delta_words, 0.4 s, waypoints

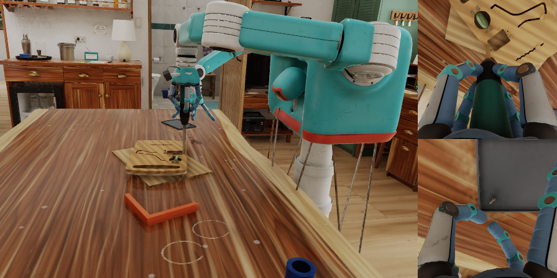R -51 372 1457, 0 100 0, 9 0 100, 7, tips 0 -10 111, 93 0 111, 0 10 111, -92 0 112. L -64 221 1009, 0 100 -1, -98 0 -20, 24, tips 0 19 122, 17 0 122, 0 -19 123, -21 0 123. Base. Camera 1166, 1 30 95, 100 -5 0

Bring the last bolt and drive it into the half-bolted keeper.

R right 0 close 1t500500500i503500497m500500500r496500496 L up 4 near 1 tipaway 0 close 15t498473482i468501476m492538471r540501469 B500500500
